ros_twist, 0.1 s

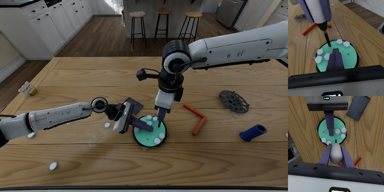R 382 -74 145, 0 0 -100, 94 -34 0, 33. L 366 -29 33, -14 -81 -57, -98 18 -1, 0. Base. Head 0 50. Camera 147 0 544, 64 0 -77, 0 -100 0

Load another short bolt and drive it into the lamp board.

right_twist: {linear: {x: 0.000, y: -0.001, z: -0.009}, angular: {x: 0.00, y: 0.00, z: 0.00}}
right_gripper: {position: 0.000}
left_twist: {linear: {x: 0.000, y: 0.000, z: 0.000}, angular: {x: 0.00, y: 0.00, z: 0.00}}
left_gripper: {position: 0.005}
cmd_vel: {linear: {x: 0.000, y: 0.000}, angular: {z: 0.00}}
head: {pan: 0.00, tilt: 0.00}
